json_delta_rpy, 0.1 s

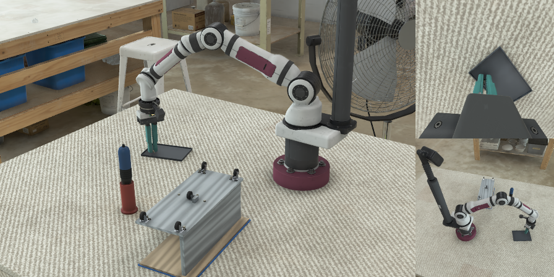R 133 -489 23, 0 -1 -100, -88 47 0, 6. Camera 1475 824 887, -71 -57 -41, -61 79 -3

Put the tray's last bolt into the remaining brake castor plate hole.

{"arm": {"position": {"x": -2.6, "y": 5.4, "z": 1.6}, "rotation": {"roll": 0.0, "pitch": 0.0, "yaw": -4.9}, "grip": 0.06}}
